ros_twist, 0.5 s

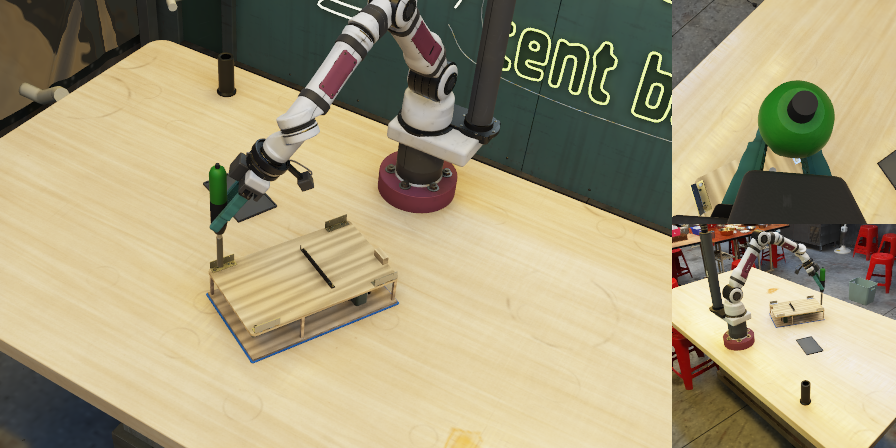R 515 -147 211, 29 -47 -83, -85 -52 0, 30. Camera 1498 624 1301, -66 -36 -66, -52 85 5

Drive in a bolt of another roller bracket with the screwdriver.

twist: {linear: {x: 0.061, y: 0.207, z: 0.011}, angular: {x: 0.01, y: 0.01, z: 0.51}}
gripper: {position: 0.000}
